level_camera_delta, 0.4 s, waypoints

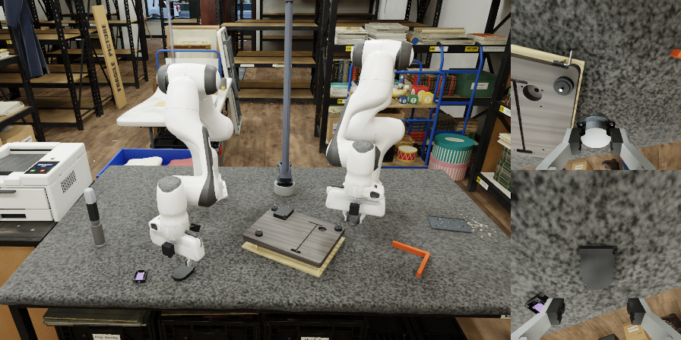R -253 805 995, 1 100 1, 86 0 -52, 68. L 349 744 1137, 0 100 0, 95 0 -31, 29. Camera 879, 0 44 90, 100 0 0

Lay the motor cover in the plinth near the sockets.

R502502500500502500500 L420510540500524500471
